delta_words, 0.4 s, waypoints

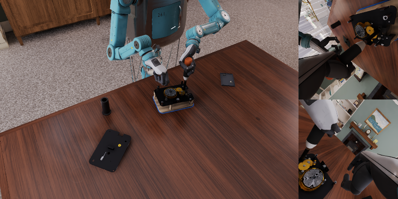R 67 772 851, 15 97 -21, 54 -26 -80, 6, tips 17 32 107, 18 62 108, 7 43 74. L 217 712 870, 40 27 -88, 91 -24 34, 0, tips 37 -65 102, 19 -34 73, 5 -34 72. Base. Camera 1698, 0 72 70, 100 0 0

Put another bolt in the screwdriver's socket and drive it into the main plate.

R right 0 open 1t500500500i499500500m500500500 L down 6 tipaway 0t497493496i502488482m501491480
